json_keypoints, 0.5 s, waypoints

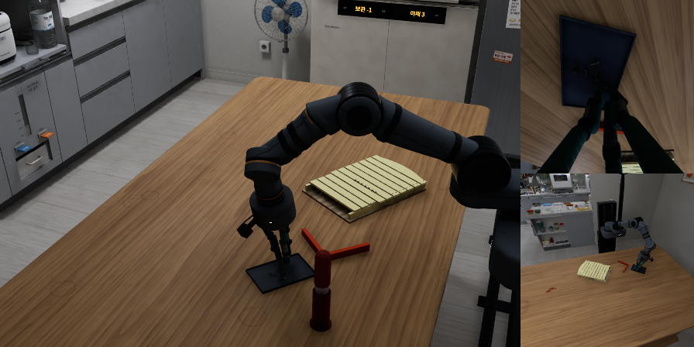R 622 113 30, -7 -25 -97, 97 22 -13, 14. Base. Camera 192 1249 945, 34 -80 -49, -92 -39 -2
{"arm": {"points": [630.0, 142.4, 146.4, 605.3, 109.1, 32.6, 638.0, 116.6, 28.3]}, "base": [0.0, 0.0, 0.000]}

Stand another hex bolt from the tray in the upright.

{"arm": {"points": [631.2, 145.9, 134.8, 606.7, 112.2, 21.0, 639.4, 119.8, 16.8]}, "base": [0.0, 0.2, 0.000]}
